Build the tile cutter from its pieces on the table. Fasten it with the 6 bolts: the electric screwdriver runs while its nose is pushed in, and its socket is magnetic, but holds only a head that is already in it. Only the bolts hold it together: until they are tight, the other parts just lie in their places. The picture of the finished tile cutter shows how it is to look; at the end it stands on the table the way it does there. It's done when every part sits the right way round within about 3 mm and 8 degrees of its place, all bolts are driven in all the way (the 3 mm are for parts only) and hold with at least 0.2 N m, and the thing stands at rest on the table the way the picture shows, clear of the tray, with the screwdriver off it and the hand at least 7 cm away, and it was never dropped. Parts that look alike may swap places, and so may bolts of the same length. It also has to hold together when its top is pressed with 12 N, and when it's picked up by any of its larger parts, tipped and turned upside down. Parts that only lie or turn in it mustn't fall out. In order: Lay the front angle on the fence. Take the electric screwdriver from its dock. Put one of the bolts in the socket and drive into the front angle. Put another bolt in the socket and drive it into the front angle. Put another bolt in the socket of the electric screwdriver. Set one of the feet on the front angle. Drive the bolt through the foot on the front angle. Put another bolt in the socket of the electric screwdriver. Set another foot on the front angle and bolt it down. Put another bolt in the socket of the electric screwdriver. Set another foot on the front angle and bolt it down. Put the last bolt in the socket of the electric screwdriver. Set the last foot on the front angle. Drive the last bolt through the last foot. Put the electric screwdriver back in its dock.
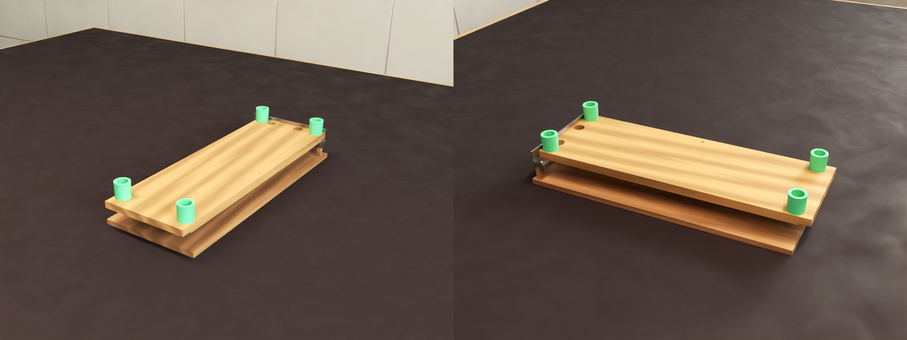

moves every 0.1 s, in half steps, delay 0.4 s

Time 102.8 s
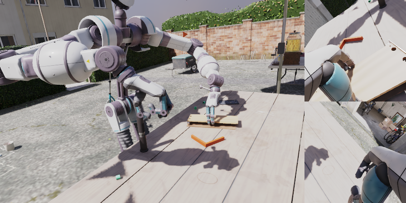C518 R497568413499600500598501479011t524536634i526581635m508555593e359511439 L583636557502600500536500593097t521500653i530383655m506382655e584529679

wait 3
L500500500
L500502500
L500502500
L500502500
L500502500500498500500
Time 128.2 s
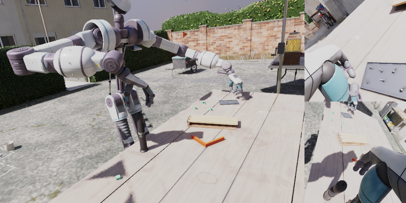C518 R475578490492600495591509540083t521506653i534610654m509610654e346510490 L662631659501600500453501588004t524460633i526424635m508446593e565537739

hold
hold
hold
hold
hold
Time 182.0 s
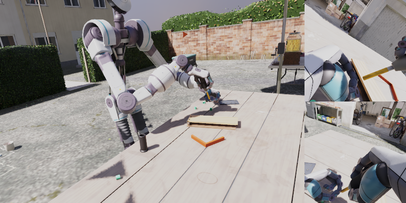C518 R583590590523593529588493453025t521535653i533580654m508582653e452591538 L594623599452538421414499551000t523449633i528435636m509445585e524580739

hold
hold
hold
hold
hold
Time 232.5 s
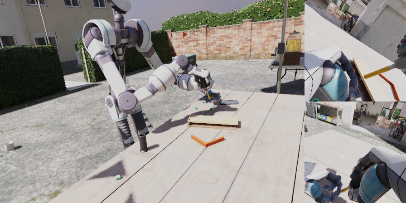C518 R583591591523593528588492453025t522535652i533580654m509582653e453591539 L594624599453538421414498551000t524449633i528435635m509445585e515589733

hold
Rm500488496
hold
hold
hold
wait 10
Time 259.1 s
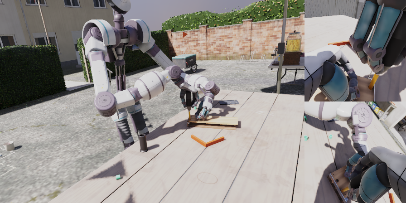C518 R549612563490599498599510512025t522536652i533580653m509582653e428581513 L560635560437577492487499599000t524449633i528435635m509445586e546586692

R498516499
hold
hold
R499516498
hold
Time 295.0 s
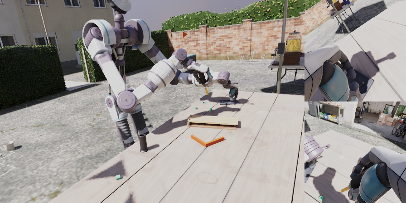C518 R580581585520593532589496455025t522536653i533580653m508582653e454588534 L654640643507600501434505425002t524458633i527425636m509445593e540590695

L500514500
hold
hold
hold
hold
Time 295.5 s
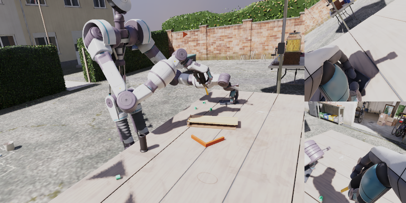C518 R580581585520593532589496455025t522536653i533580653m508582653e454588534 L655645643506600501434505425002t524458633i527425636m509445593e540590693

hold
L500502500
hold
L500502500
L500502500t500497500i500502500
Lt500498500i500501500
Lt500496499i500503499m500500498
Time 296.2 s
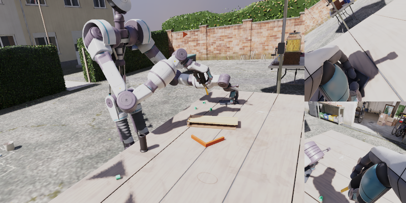C518 R580581585520593532589496455025t522536653i533580653m508582653e454588534 L655646643507600501434505425002t524458633i527425636m509445593e540590693

Lt501495498i501505498m500501496
hold
L500502500t500496498m500500496
Lt500497499i500502499m500500496
L500502500m500500496
Lt500500501i500501500m500500496
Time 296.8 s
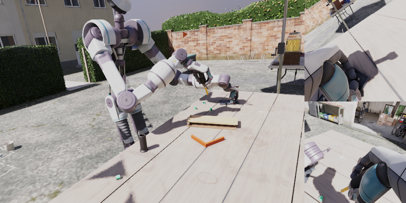C518 R580581585520593532589496455025t522536653i533580653m508582653e454588534 L655646643507600501434505425000t525453632i527430634m509446590e540591693

L500502500t500499500i500501500m500500496
Lt500498500i500502500m500500496
L500504500m500500496
Lm500499497
L499502502t500498500i500503499
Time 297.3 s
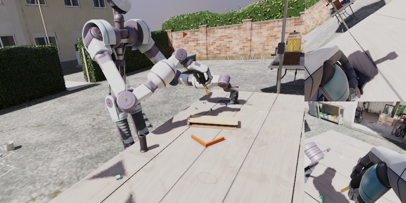C518 R580581585520593532589496455025t522536653i533580653m508582653e454588534 L655646643507600501434505425000t525450631i528432633m509446585e540591693

Lm500499499
Lm500499499
Lt500498500
hold
hold
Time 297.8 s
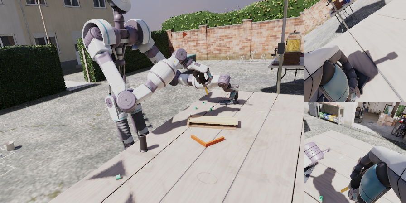C518 R580581585520593532589496455025t522536653i533580653m508582653e454588534 L655646643507600501434505425000t525449631i528432634m509445579e539591693

hold
hold
Le442546409
hold
Lt500497500
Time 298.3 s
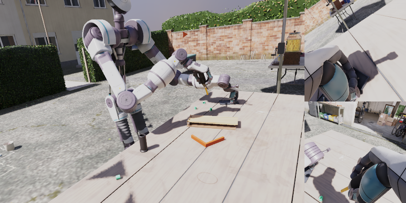C518 R580581585520593532589496455025t522536653i533580653m508582653e454588534 L655646643507600501434505425000t524449631i528433634m509444578e539591693

hold
hold
R501498502500500500500 Li501503499
hold
hold
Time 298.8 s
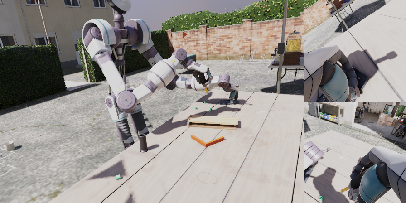C518 R580581585520593532589496455025t522536653i533580653m508582653e454587534 L655646643506600500434505425000t524448631i528433634m509444578e532596682

Li500504498e497504489
hold
hold
hold
L500498500t501499500i501503499m500501502
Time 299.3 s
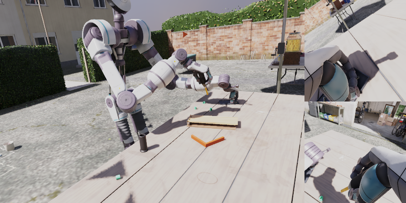C518 R580581585520593532589496455025t522536653i533580653m508582653e454588534 L655646643507600501434505425000t524448631i528432635m509444578e532596682

L500494500t500501501i500502500m500501506
L498484499t500506501i500496500m500502510
L493470502t500505501i499497500m500500507
L489468503502500501500t500505501i499496500m500500504
L488474505t500506501i499496501m500500503
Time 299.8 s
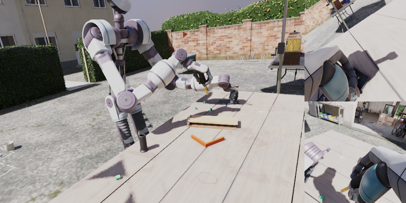C518 R580581585520593532589496455025t522536653i533580653m508582653e454588534 L655646643507600501434505425000t524448632i528432635m509445579e531597681

L493484504m500500503
Rt503526491 Lt500503500
Li500499500m500500503
hold
hold
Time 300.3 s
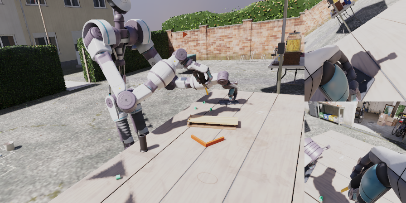C518 R580580585520593532589496455025t522536653i533580653m508582653e454588534 L653639644507600502434506425000t524456633i527427636m509446589e530597682

hold
hold
hold
Rt502526491
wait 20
Rt501525491
hold
hold
hold
hold
hold
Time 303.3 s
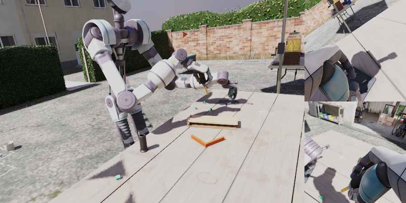C518 R580581585520593532589496455025t522536653i533581654m508582653e454588534 L653639644506600502434505425001t524458633i527426636m509446592e530597682

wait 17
Lt500499500i500501500
L507510498500498500500
L516522494
L518528495500498500500
L511526497500498500500
L505516497
L500506500
hold
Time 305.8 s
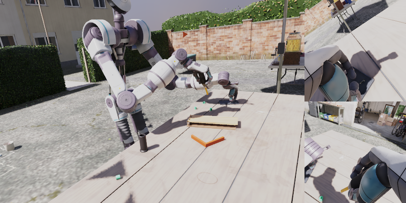C518 R580580585520593532589496455025t522536653i533580653m508582653e454588534 L654642644506600502435505424001t524457633i527426636m509446592e532597680

hold
hold
hold
L500502500
hold
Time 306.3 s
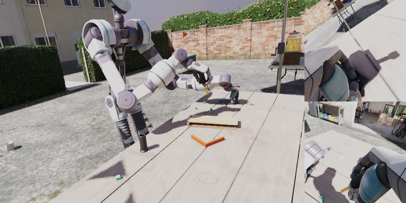C518 R580580585520593532589496455025t522536653i533580653m508582653e454588534 L656645643506600502435505424000t524457633i527427636m509446592e532596679

L500502500
L500502500t500498500i500503500
Lt500499499i500502499
L500502500t501497499i501503498m500500498
L500504500t501495498i501505497m500501496
hold
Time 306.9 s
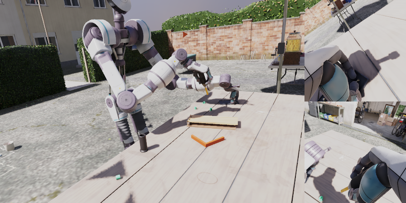C518 R580581585520593532589496455025t522536653i533580653m508582653e454588534 L656646643506600502435505424000t524457633i527427636m509446592e532596679

L500504500m500500496
Lt500499500i500500501m500500496
Lt500498500i500501501m500500496
Lt500499500m500500496
Lt500498500i500502500m500500496
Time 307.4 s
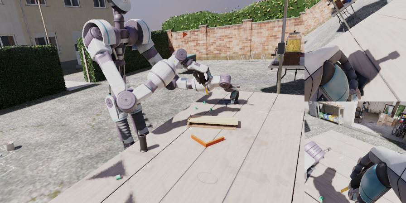C518 R580581585520593532589496455025t522536653i533580653m508582653e454588534 L656646643506600502435505424000t525452631i528433633m509447589e532596678

Lt500497499i500503499
Lt500496499m500499497
hold
Lt500498500i500501500m500498499
Lm500499501
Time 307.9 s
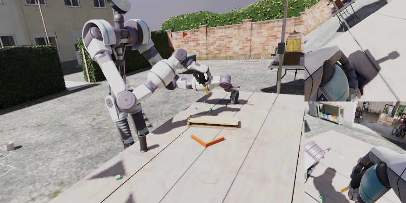C518 R580581585520593532589496455025t522536653i533580653m508582653e454588534 L656646643506600502435505424000t525452632i528433634m509446583e532596678

Lm500500502
L499502502i500502499m500501502
Lm500501502e468518435
hold
hold
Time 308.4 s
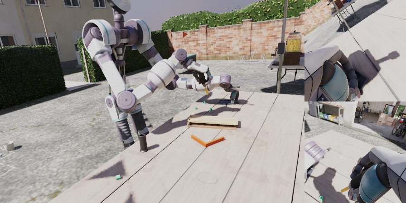C518 R580581585520593532589496455025t522536653i533580653m508582653e454588534 L656646643506600502435505424000t524450632i528434635m509445581e532596678

L500502500
hold
hold
hold
L499492498
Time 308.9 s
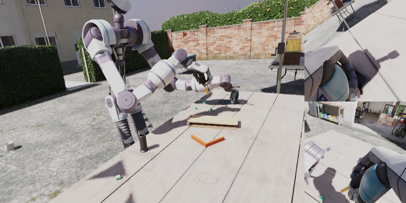C518 R580581585520593532589496455025t522536653i533580653m508582653e454588534 L656646643506600501435505424000t524450632i528434635m509446583e528599670

L499476498
L491460494497506497500
L477454485489514493500t500498499i500503499
L462466479484520491500t501497499m500499499
L455476475480526490500t501496498i501504498m500499498
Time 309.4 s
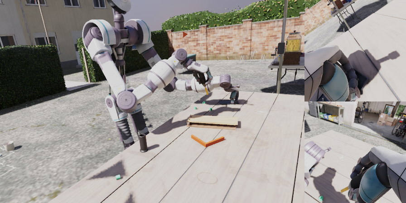C518 R580581585520593532589496455025t522536653i533580653m508582653e454588534 L656646643506600502435505424000t524450632i528434635m509446583e528599670

L454484473478528490500m500499497
L456488471478528490500m500499497
Rm500485494 L456488471478528490500e445516551
L454486473476528489500
L454486473475530491500m500500499
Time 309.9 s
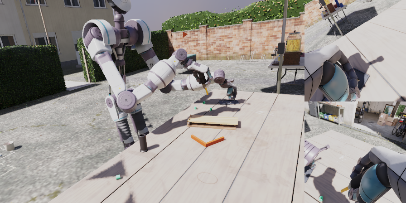C518 R580581585520593532589496455025t522536653i533580653m508582653e454588534 L649636638511599490426502433000t524450633i528435634m509445582e519603676

L454488473475530491500
L455490473475528491500
L454492471475528493500
L454490471474530495500
L454488471474530497500i500503499
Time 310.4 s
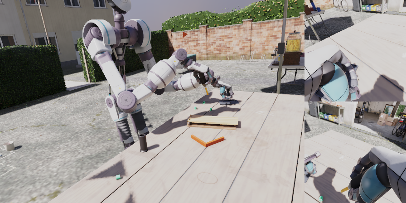C518 R580581585520593532589496455025t522536653i533580653m508582653e454588534 L637632630515593468411498455000t525450633i528435634m509444579e504607689

L455486473474528497500
L458486472473528499500
L458488472473530501500t501495498e506478570
L458488470472530503500
Rt502525492 L460490471474530503500
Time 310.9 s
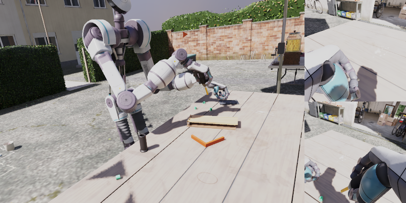C518 R580581585520593532589496455025t522536653i533580653m508582653e454588534 L623629620507582444402497483000t525450633i528435634m509444579e494606706

L460488471474530505500
L460488471474530505500
L460490471474528505500
L461492469475528508500
L459492466475530508500
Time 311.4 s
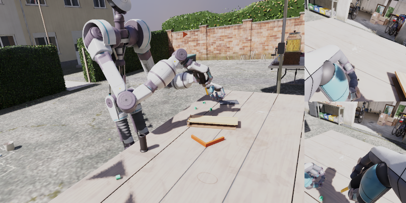C518 R580581585520593532589496455025t522536653i533580653m508582653e454588534 L612625612491569428400495508000t525450633i528435635m509444579e496602718

R501500502 L463490469476528506500i501504498
R505504505 L466492472478524506500
R508506508 L473492478482520505500
R509506506 L479494484487516503500
R507504506 L488496491491510502500
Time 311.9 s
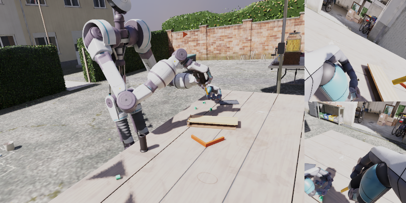C518 R580581585520593532589496455025t522536653i533580653m508582653e454588534 L600621603468551421406495535000t525450633i528435635m509444579e503597727

Lt500495498
hold
hold
L498500499
hold
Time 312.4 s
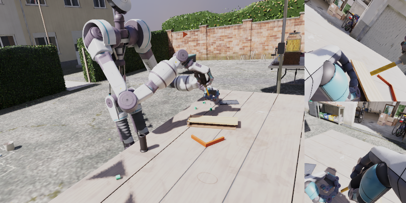C518 R582582587520593532589496455025t522536653i533580653m508582653e455588536 L592619598453539421413498550000t525450633i528436634m509444579e504598723

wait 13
Rt501525492m500485493
hold
hold
hold
hold
hold
hold
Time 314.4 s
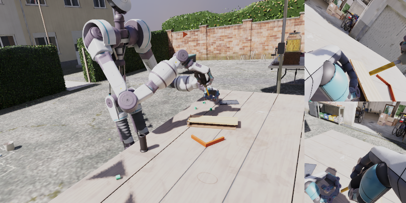C518 R582582587520593532589496455025t522536653i533580653m508582653e455588536 L592619598453538421414498550000t525449633i528436634m509444579e504598722

hold
hold
Rm500486494
hold
hold
hold
hold
hold
hold
hold
hold
hold
hold
hold
hold
hold
hold
hold
hold
hold
hold
hold
hold
hold
hold
hold
hold
hold
hold
hold
hold
hold
hold
hold
Rt502526492
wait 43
Rt502526491
hold
hold
hold
hold
hold
hold
hold
hold
hold
hold
hold
R497496497
R489490487
R478484473
R468476458
R459468445
R453464437
R450462432
R447458429e455480446
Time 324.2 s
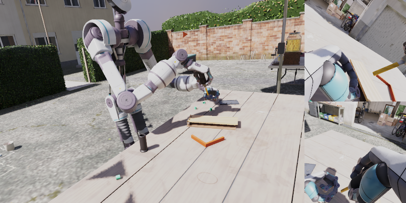C518 R580581584520593532589496455025t522536653i533580653m508582653e453588534 L592619598453538420414498550000t525449633i528436634m509444579e504598722

R445456429
R445458429
R448462432
R452464439500502500500
R460468448
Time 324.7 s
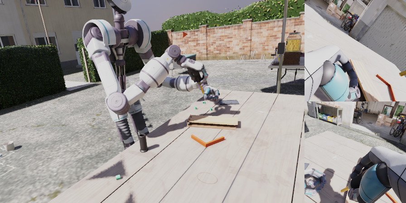C518 R567572568521593532589496455025t522536653i533580653m508582653e442585523 L592619598453538420414498550000t525449633i528436634m509444579e504598722

R471476461
R482484474
R491492487
hold
hold
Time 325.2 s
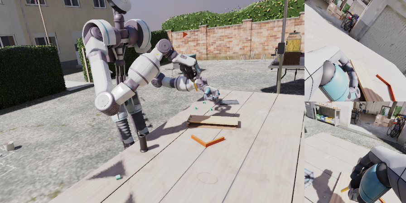C518 R554562551521592532589495454025t522536653i533580653m508582653e430580512 L592619598453538421414498550000t525449633i528436634m509444579e504598722

hold
hold
hold
hold
hold
hold
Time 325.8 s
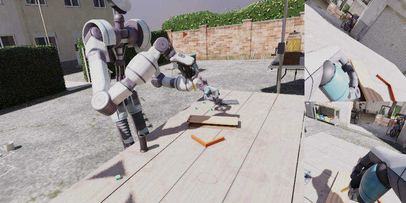C518 R551560547521593532589496454025t522536653i533580653m508582653e427579510 L592619598453538421414498550000t525449633i528436634m509444579e504598722

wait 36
L500500500501504498500
L501500498501510496500
L502502494504518495500t500496498i500503499
L502504492506526491500
L501502490505530489500t500497498i500502499m500500501
L501502490505534489500t500498499i500501500m500501506
L499502489508536488500t500503500i499495501m500502510
L501500488508536488500t500502500i500496501m500500508
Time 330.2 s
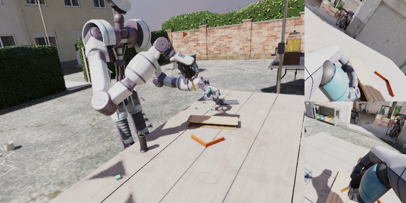C518 R551560547521593532589496454025t522536653i533580653m508582653e427579510 L592619597447541426419500558000t524449633i528436634m509444579e507598721

L499502487507536489500t500504500i499495501m500500504
L501502488508536488500t500501500i500499500m500500503
L499502487506534487500t500504500i499497500m500501505
L499502487506534487500t500501500i500499500m500500503
L497502487508536488500t500504500i500496500m500500503
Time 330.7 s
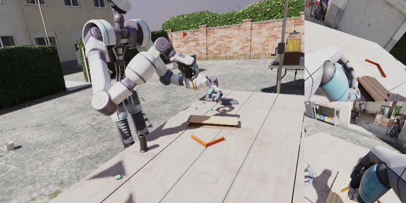C518 R551560547521593532589496454025t522536653i533580653m508582653e427578510 L591621595432551448441504581000t524451633i528432635m509445588e524593716

Rt501526491 L497500487506536487500t500501500i500499500
L497502487505536489500t500503500i500498500
L497502487503536488500t500501500i499500500
L497500487502536486500t500502500i500498500
L497500487502536486500t500501500
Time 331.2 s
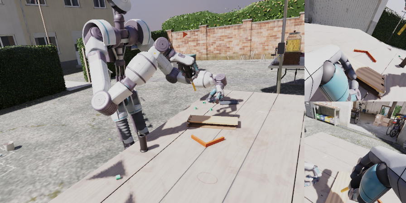C518 R551560547521593531589496454025t522536653i533580653m508582653e427579510 L590622593426562475471504596000t524455633i527428636m509446592e539588706

L495500486499536487500i500499500
L495498486497536487500
L495500488497534487500
L495498488497534489500
L493498488495536488500
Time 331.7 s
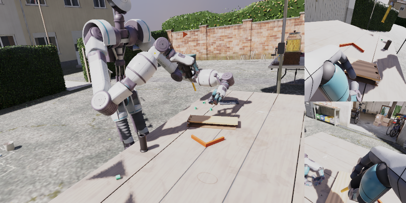C518 R551560547521593532589496454025t522536653i533580653m508582653e427579510 L590623591429571500504504600000t524457633i527426636m509446593e550583693

L493496488493536488500
L494498490495536488500
L494498490495536488500
L492496490492536490500e524476473
L492498490492534490500e530468481
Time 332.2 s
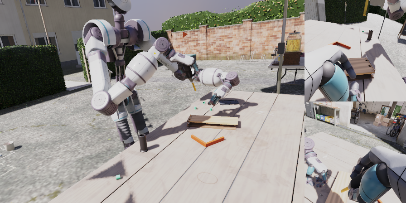C518 R551560547521593532589496454025t522536653i533580653m508582653e427579510 L588623589441579518537506593000t524457633i527426636m509446593e557578682

L494498490492534490500e531464484
L494500490492534490500e528466481
L494504492490536491500
L492504492489536493500e520474481
L492504492489534493500e524470482
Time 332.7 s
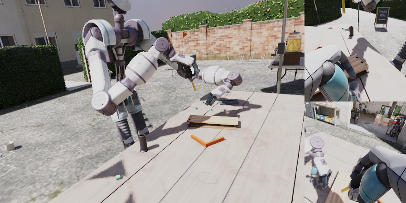C518 R551560547521593532589496454025t522536653i533580653m508582653e427579510 L587623587457585530565507575000t524457633i527426636m509446593e562572674

L496504493489534493500e524466482
L495510495489536495500e518474480
L495514495488536497500e514480479
L494516492488534499500e514478479
L496512491488534499500
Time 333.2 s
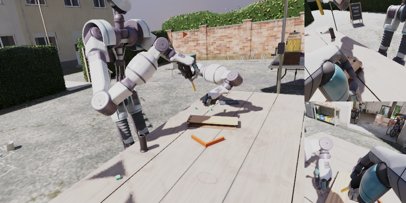C518 R551560547521593532589496454025t522536653i533580653m508582653e427579510 L586624585475591532587506549000t524457633i527426636m509446593e569564669

L496514493488534499500e504488478
L491520494487534501500e508484479
L495518495485536500500e509480482
Rt502526491 L497518495485536500500
L495520496487534501500
